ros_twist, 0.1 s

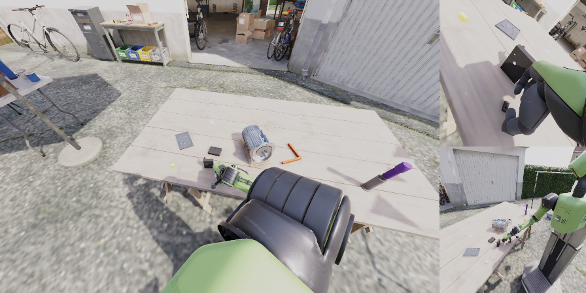R 377 -349 21, 6 -3 -100, 90 -43 7, 17, tips 17 24 107, 17 70 108, 6 43 74, -10 40 66. Base. Head -48 50. Camera 101 -58 754, 43 -48 -77, -74 -67 0

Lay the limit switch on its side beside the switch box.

twist: {linear: {x: 0.002, y: 0.003, z: -0.042}, angular: {x: 0.07, y: 0.07, z: 0.09}}
gripper: {position: 0.018}
thumb: {thumb_x: 0.000, thumb_y: 0.000, thumb_z: 0.000}
index: {index_x: 0.000, index_y: 0.000, index_z: 0.000}
middle: {middle_x: 0.000, middle_y: 0.000, middle_z: 0.000}
ring: {ring_x: 0.000, ring_y: 0.000, ring_z: 0.000}
cmd_vel: {linear: {x: 0.000, y: 0.000}, angular: {z: 0.00}}
head: {pan: 0.00, tilt: 0.00}
